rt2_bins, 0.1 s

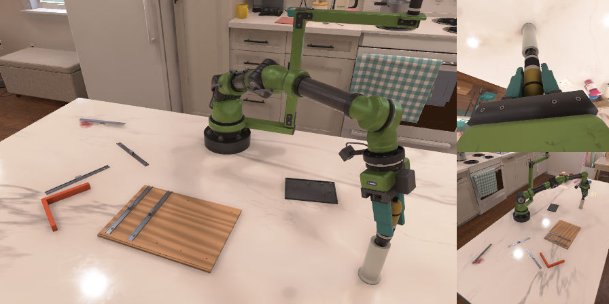R 445 492 165, 17 30 -94, -87 50 0, 35. Camera 988 351 632, -79 -28 -54, -33 95 -1

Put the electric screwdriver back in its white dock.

0 128 128 126 128 128 128 188
